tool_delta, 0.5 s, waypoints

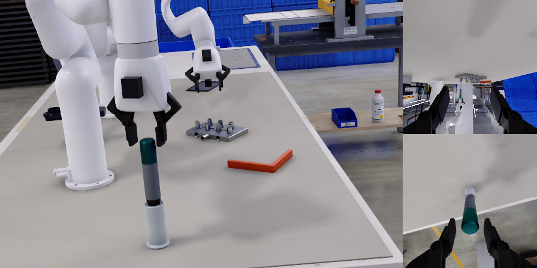R -132 351 1148, -1 100 -2, 96 0 -28, 50. L -10 500 2151, 2 64 -77, 100 0 2, 70. Camera 588, -2 30 95, 100 7 0

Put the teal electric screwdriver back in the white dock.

R499500464501501500500 L500500500
